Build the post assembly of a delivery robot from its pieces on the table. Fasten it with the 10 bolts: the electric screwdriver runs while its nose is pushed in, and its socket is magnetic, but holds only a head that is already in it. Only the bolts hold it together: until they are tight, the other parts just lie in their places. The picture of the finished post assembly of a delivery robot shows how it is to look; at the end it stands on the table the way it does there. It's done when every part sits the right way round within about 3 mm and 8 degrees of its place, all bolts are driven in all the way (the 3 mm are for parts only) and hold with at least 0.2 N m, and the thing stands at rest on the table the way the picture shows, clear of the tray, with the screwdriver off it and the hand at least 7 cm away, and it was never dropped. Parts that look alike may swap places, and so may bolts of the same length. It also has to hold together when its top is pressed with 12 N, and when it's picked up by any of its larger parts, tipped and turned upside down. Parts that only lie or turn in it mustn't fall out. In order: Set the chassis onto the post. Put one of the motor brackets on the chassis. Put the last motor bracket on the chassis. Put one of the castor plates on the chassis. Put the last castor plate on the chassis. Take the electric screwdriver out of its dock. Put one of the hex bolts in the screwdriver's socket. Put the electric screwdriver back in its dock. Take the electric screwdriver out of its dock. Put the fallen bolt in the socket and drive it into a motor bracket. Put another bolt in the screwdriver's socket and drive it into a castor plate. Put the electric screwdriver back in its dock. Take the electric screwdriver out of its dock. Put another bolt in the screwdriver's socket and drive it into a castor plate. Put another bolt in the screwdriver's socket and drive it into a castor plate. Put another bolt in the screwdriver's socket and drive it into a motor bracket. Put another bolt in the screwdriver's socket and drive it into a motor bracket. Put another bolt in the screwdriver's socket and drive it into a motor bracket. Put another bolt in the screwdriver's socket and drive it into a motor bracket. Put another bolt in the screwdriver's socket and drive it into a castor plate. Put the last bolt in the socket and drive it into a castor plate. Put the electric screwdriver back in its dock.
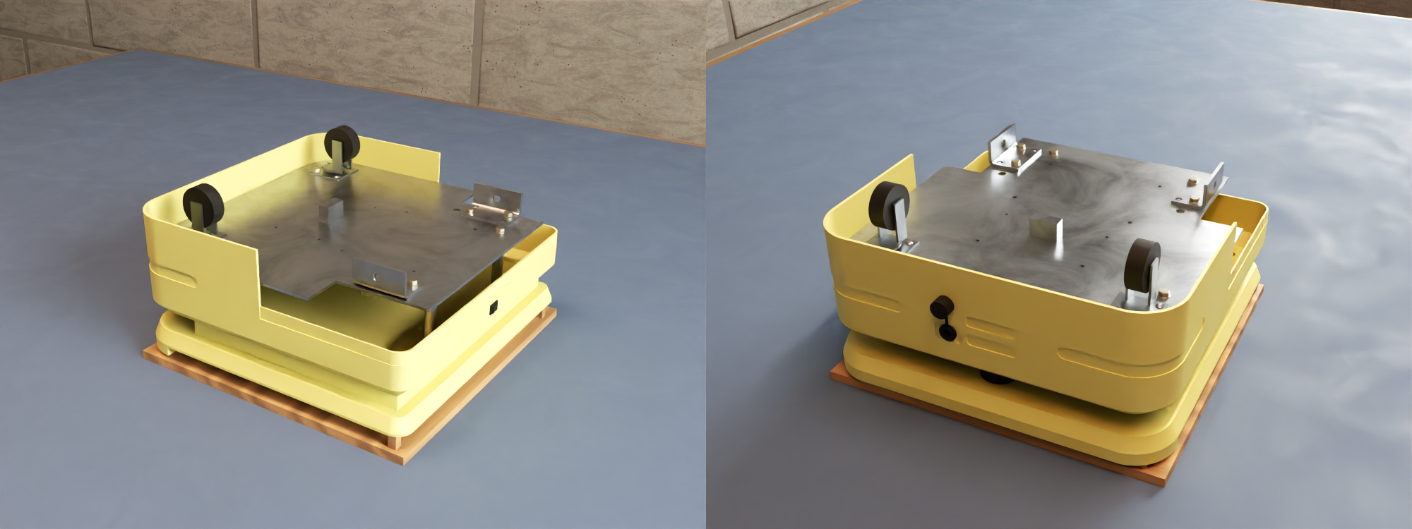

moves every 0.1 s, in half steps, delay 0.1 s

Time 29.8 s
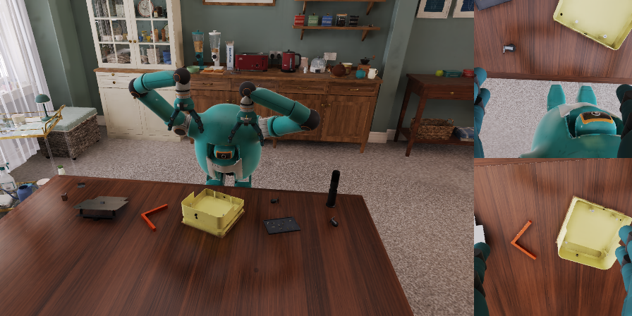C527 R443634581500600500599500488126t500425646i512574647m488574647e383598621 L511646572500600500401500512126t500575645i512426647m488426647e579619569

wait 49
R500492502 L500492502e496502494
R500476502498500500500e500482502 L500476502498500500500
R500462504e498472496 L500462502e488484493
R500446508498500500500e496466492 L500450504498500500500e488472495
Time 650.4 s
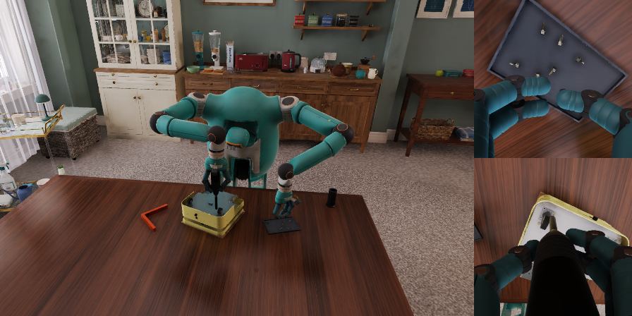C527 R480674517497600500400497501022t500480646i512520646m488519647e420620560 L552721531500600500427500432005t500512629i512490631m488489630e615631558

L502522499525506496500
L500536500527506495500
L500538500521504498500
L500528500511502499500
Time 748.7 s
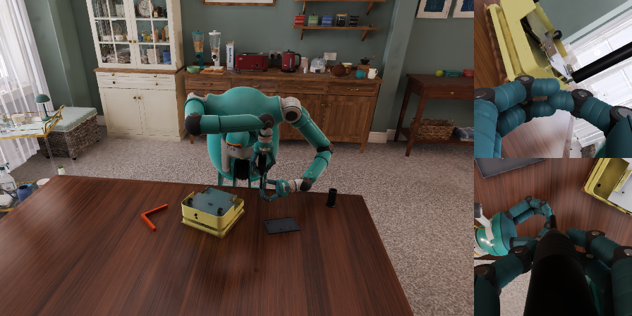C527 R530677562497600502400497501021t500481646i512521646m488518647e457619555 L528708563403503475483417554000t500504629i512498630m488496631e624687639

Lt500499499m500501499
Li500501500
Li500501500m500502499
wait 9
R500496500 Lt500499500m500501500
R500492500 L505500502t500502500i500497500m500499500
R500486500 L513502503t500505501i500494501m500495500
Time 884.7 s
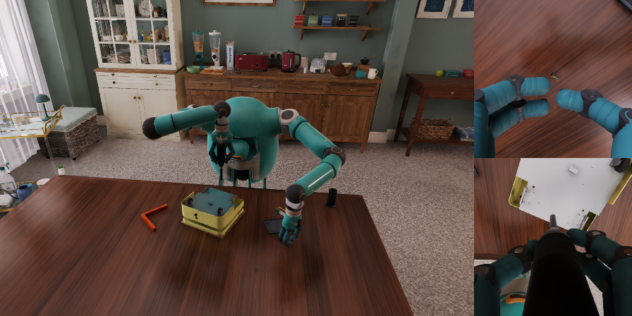C527 R484663558498600502400498501021t500480646i512521646m488517647e413624555 L555721491500600500572500570005t500512630i512489631m488490631e605653545

L504500503500436500500
L503500501500436500500
L501500502500436500500e503498501
L501500502500436500500
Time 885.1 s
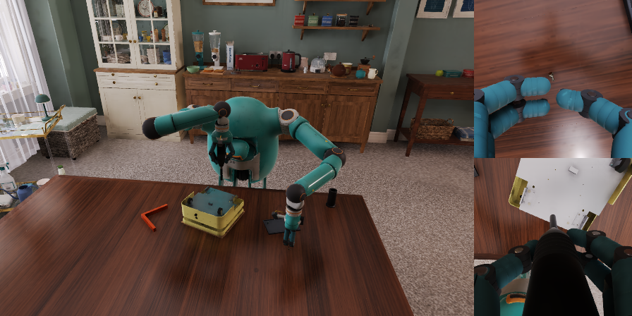C527 R484663558498600502400498501021t500480646i512521646m488517647e413624555 L555721492500600500530500595005t500512630i512489631m488490631e606654546

L504500503500436500500
L504500503500436500500
L503500501500438500500
L501500502500438500500
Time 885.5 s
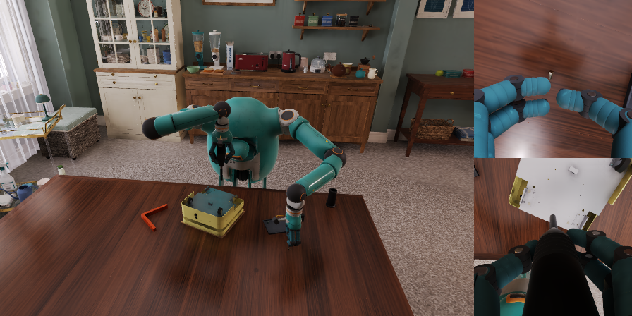C527 R484663558498600502400498501021t500480646i512521646m488517647e413624555 L556721492500600500482500598005t500512630i512489631m488490631e606655546

L501500502500436500500
L502500504500436500500
L502500504500438500500e503498501
L502500504500446500500
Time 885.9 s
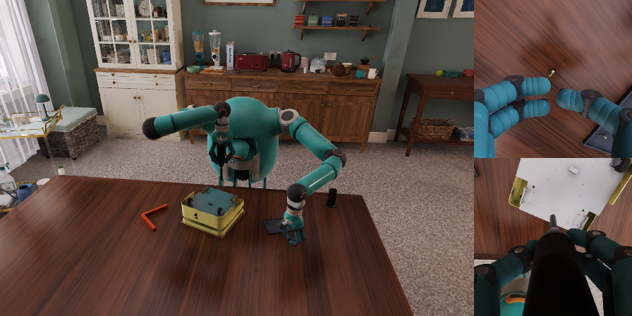C527 R484663558498600502400498501021t500480646i512521646m488517647e413624555 L556721493500600500438500578005t500512630i512489631m488490631e607656547

L503500501500460500500
L503502501500476500500
L500500500500490500500
hold
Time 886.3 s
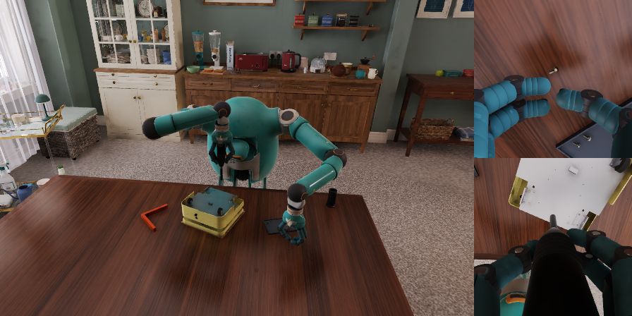C527 R484663558498600502400498501021t500480646i512521646m488517647e413624555 L556721493500600500417500555005t500512630i512489631m488490631e607656547

hold
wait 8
L500502500
L502510499500506500500
L502520499500512500500
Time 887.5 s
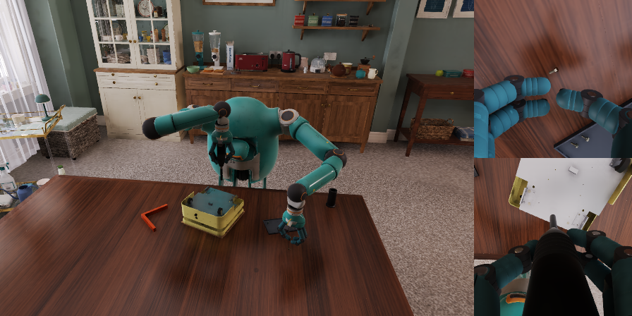C527 R484663558498600502400498501021t500480646i512521646m488517647e413624555 L556721493500600500416500555005t500512630i512489631m488490631e607656547

L502532499500512500500
L500538500500510500500
L500534500
L500522500
